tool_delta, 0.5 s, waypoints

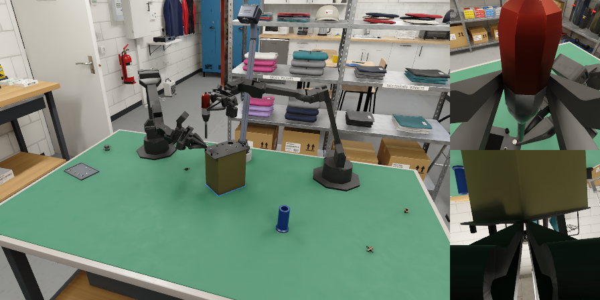R -84 550 1125, 94 30 -18, 21 -6 98, 2. L -73 388 1135, -71 30 -64, -67 0 74, 33. Camera 1507, 0 45 89, 100 0 0

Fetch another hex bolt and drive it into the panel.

R500500500500500500498 L492498503500500500495
